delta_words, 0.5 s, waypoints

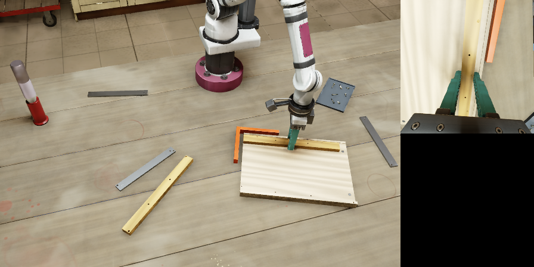R 272 887 772, 0 100 1, 12 -1 99, 25. Camera 1668, 0 74 67, 100 0 0

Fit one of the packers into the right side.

R right 0 open 15
